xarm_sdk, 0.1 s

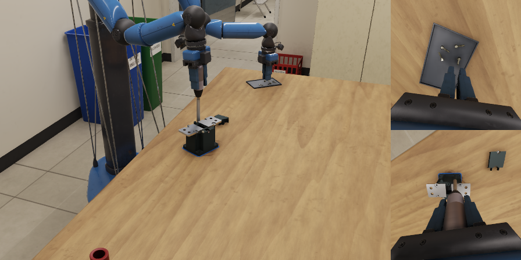R 622 -59 227, 8 1 -100, -23 97 -1, 35. L 402 551 43, 1 1 -100, 98 -19 0, 11. Base. Camera 1642 -910 737, -69 56 -46, 64 77 -2
right.set_servo_cartesian([622.3, -59.2, 227.3, -179.6, 4.6, -166.9])
right.set_gripper_position(315)
left.set_servo_cartesian([402.3, 550.7, 43.3, 179.7, -0.4, 79.0])
left.set_gripper_position(97)
base.move(0.0, 0.0, 0.0)

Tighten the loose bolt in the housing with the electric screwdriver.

right.set_servo_cartesian([622.5, -59.2, 228.0, -179.8, 4.6, -167.0])
right.set_gripper_position(239)
left.set_servo_cartesian([403.0, 550.7, 42.8, 179.7, -0.4, 79.0])
base.move(0.0, 0.1, 0.0)
